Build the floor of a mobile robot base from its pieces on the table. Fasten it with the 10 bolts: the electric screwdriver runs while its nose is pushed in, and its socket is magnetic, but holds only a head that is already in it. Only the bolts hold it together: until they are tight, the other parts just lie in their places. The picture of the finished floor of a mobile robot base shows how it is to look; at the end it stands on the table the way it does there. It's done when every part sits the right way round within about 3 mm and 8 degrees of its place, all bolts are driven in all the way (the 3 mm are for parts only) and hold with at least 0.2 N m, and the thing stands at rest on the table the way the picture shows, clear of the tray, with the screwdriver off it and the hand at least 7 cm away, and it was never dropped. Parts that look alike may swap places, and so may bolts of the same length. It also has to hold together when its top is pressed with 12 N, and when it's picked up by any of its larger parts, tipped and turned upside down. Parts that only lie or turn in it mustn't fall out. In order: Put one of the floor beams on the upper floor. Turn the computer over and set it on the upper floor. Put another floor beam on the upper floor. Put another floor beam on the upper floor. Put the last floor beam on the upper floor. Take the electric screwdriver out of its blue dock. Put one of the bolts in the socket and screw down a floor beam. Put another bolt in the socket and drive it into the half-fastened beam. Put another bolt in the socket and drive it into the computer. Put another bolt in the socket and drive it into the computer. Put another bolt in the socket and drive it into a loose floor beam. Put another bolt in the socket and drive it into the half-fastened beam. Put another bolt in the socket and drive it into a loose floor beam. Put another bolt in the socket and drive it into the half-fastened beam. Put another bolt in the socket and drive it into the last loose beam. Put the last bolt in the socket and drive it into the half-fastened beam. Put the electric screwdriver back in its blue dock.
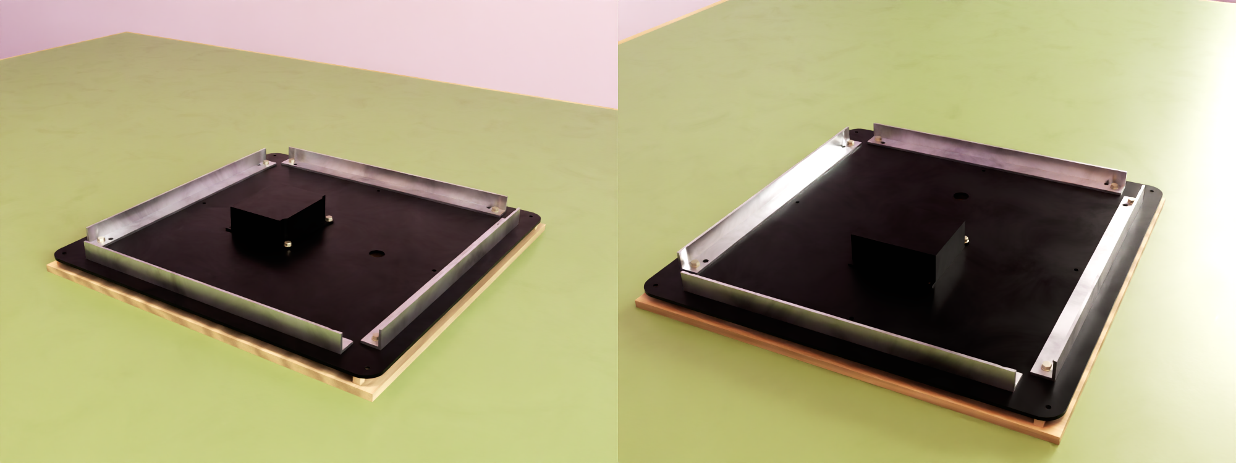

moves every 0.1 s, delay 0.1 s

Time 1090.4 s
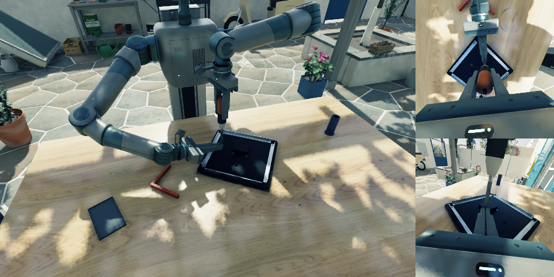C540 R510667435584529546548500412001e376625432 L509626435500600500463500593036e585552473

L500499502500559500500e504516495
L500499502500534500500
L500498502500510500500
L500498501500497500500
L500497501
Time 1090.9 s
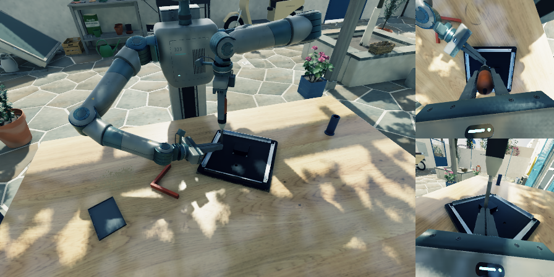C540 R510667435584529546548500412001e376625432 L509626436500600500518500598036e586555472

hold
hold
hold
hold
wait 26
R500500501500500500514
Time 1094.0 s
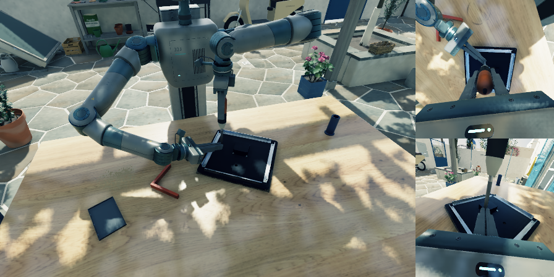C540 R510667435584528546548500412001e376625432 L509626435500600500516500599036e586555472

R500500501500500500508
hold
hold
hold
R498500500
R495501498
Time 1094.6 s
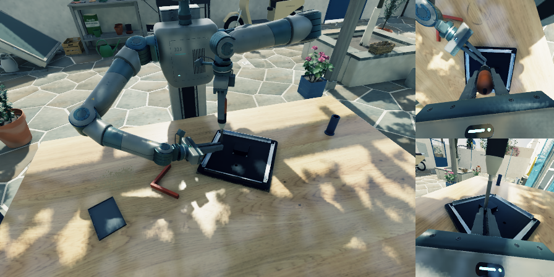C540 R509667435584528546548500412008e376626432 L509626435500600500516500599036e586555472

R486501494
R475500490500500500532
R461498486 L504498503
R450495484 L509499505
R441491484 L520500508
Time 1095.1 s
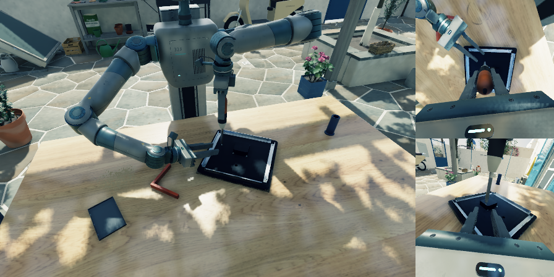C540 R498667430584528546548500412040e368625435 L510626436500600500516500599036e587555473

R436486484e460485518 L531501512
R434484486 L544502516
R434483486 L553502519
R433483486 L559503522e547510540
R432482485e467483520 L562503524
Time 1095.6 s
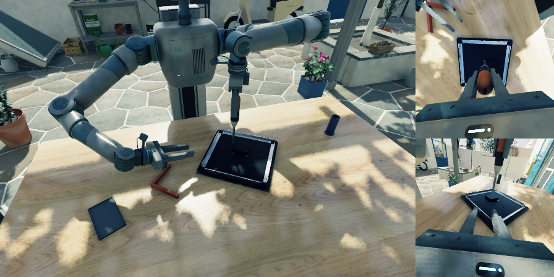C540 R472661423584529546548500412040e351619444 L527628442500600500516500599036e602559484

R432482485 L563504524
R432482486 L564504523
R432483486 L564505523
R432484485e481486515 L563506522e537516551
R437486485 L557507520
